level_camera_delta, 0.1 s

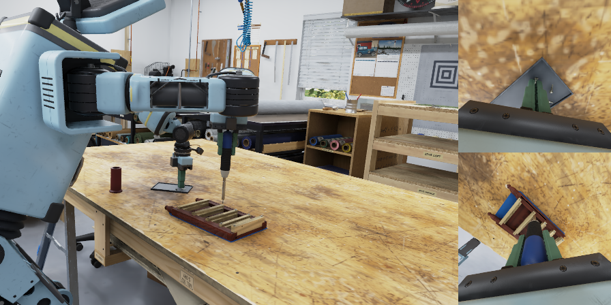R 6 232 1217, 0 100 0, 98 0 22, 32. L -165 432 1493, -1 100 0, 46 1 -89, 2. Base. Camera 447, 1 19 98, 100 -6 0

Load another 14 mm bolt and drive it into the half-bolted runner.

R498504506500500500468 L500500500500500500501 B500500500
